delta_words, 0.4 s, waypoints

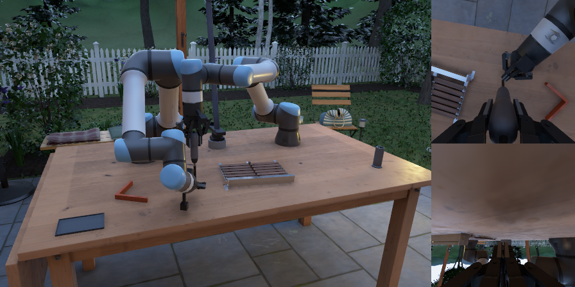R -82 564 1138, 17 52 84, -98 0 20, 2. L -79 385 1162, 2 100 -4, -88 0 -47, 34. Camera 612, 0 32 95, 100 -1 0

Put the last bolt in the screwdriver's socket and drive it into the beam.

R up 1 tipaway 0 close 1 L near 1 cw 15 close 10
